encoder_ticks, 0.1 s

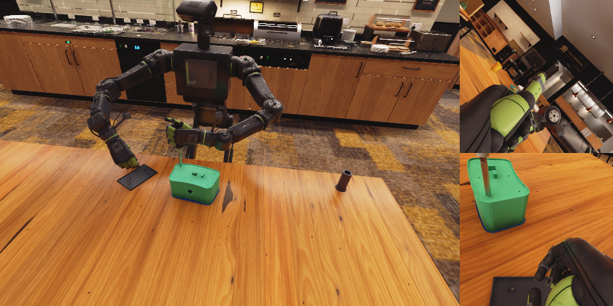R joints 66 42 -69 71 100 -64 -12, 551 -184 79, -33 23 -91, 76 63 -12, 2, tips 18 34 106, 19 60 107, 6 44 74, -10 41 65, -22 39 59. L joints 68 32 -80 76 3 41 157, 521 -35 275, -49 -87 8, -87 47 -14, 0, tips 64 -95 80, 22 -40 76, 5 -37 74, -11 -36 73, -29 -46 77. Torso joints 371. Base. Camera 1303 288 748, -80 -8 -59, -13 99 5
2803,2523,1268,2853,3188,1319,1914,2,18,34,106,19,60,107,6,44,74,-10,41,65,-22,39,59,2821,2409,1142,2913,2080,2516,3831,0,64,-95,80,22,-40,76,5,-37,74,-11,-36,73,-29,-46,77,371,0,0,2048

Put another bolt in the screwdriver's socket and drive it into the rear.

2791,2517,1280,2792,3200,1329,1751,3,18,34,106,19,59,107,6,44,74,-10,40,66,-21,39,59,2809,2405,1145,2905,2084,2525,3824,0,64,-96,80,22,-41,72,5,-38,68,-11,-37,70,-29,-46,76,372,0,0,2048
